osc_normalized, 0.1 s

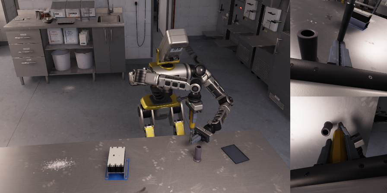R 473 2 1008, 0 0 -100, -100 -4 0, 28. L 470 14 844, 36 -92 -14, -93 -36 0, 2. Base. Camera 1625 -582 1864, -84 23 -49, 26 97 0

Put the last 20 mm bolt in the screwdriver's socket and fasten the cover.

[0.000, 0.000, 0.000, 0.000, 0.000, 0.000, 1.00, 0.000, 0.000, 0.000, 0.000, 0.000, 0.000, 1.00, 0.000, 0.000, 0.000]
